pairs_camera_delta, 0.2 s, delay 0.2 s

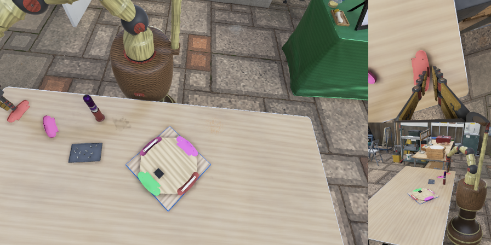R -902 -83 989, -15 42 90, -94 -34 0, 15. Base. Camera 959, 8 -44 -89

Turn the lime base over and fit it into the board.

position x=-1 y=+2 z=+4 rotation rx=+0.0 ry=-0.3 rz=+0.1 | base forward=+0 left=+0 turn_left=+0.0
